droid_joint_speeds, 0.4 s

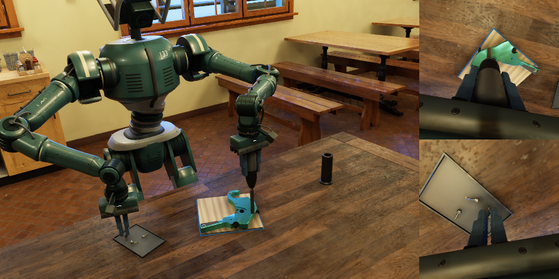R joints 66 54 -99 105 -113 67 -108, 394 -250 40, 0 0 -100, -26 -97 0, 7. L joints 77 28 -80 79 78 -92 51, 531 137 188, 0 1 -100, 0 -100 -1, 36. Torso joints 442. Base. Camera 1383 -444 740, -81 43 -39, 49 87 -7

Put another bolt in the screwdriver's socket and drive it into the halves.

[-0.10, -0.07, -0.03, -0.12, -0.06, -0.10, 0.04, 0.92, 0.08, 0.01, 0.06, 0.02, 0.06, -0.11, 0.01, 1.00, 0.001, 0.000, 0.000, 0.000]
